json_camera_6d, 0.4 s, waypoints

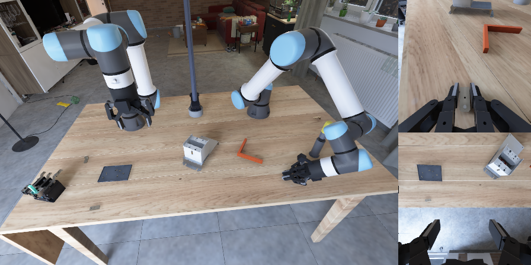R -218 -29 649, 6 77 64, 99 -10 2, 85. L 407 195 871, -69 35 64, 34 -63 70, 22. Camera 760, -6 -76 -65
{"right": {"position": [-0.218, -0.029, 0.649], "rotation": [-0.079, -0.634, 0.770, 0.995, -0.099, 0.021], "gripper": 0.085}, "left": {"position": [0.407, 0.195, 0.871], "rotation": [-0.645, -0.697, -0.314, 0.337, -0.628, 0.701], "gripper": 0.022}}

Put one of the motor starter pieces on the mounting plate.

{"right": {"position": [-0.218, -0.029, 0.649], "rotation": [-0.079, -0.634, 0.770, 0.995, -0.099, 0.020], "gripper": 0.085}, "left": {"position": [0.407, 0.193, 0.870], "rotation": [-0.646, -0.698, -0.308, 0.346, -0.628, 0.697], "gripper": 0.000}}
